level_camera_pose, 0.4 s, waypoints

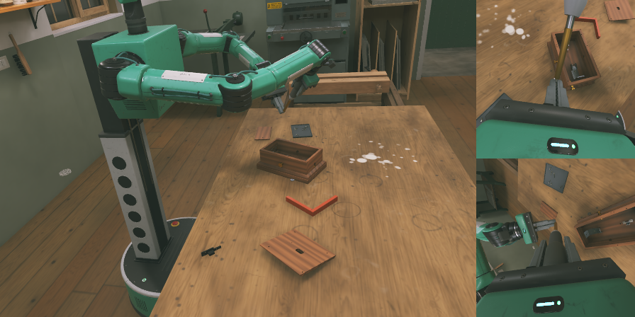R 189 478 1419, -28 78 56, 37 63 -69, 35. L 134 605 1523, 32 74 -59, -88 0 -47, 2. Base. Camera 801, -5 48 88, 100 10 0
R547619605472578556537563431035 L534651631532574441412500453002 B500500500

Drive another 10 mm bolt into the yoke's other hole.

R548620606471578556537563431000 L534651631532574441412500453000
